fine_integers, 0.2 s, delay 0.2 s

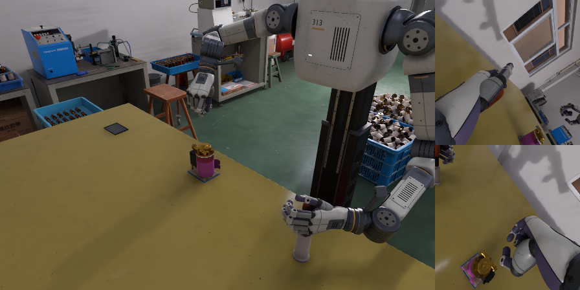R 412 -266 279, 1 -1 -100, 91 42 0, 4, tips 17 33 106, 18 61 107, 6 43 74, -10 40 66, -21 39 59. L 461 140 186, 0 -100 8, -100 0 -6, 0, tips 64 -96 80, 23 -81 105, 5 -84 111, -13 -78 105, -32 -69 91. Base. Camera 1020 471 712, -58 -64 -50, -73 68 -2
41207,-26605,27858,16885,26394,-12,408,1733,3286,10583,1802,6086,10747,641,4302,7361,-1006,4044,6568,-2102,3929,5919,46111,13978,18641,11278,-11933,12876,0,6385,-9574,7978,2296,-8062,10453,490,-8432,11087,-1303,-7841,10542,-3170,-6854,9107,0,0,0

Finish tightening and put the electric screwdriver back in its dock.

41250,-26558,27852,16875,26403,-17,363,1722,3269,10586,1777,6057,10739,637,4316,7386,-1008,4048,6583,-2080,3930,5920,47384,20486,18229,11233,-11882,12899,0,6418,-9611,7977,2293,-8077,10457,488,-8448,11092,-1300,-7857,10547,-3222,-6856,9092,0,-11,1
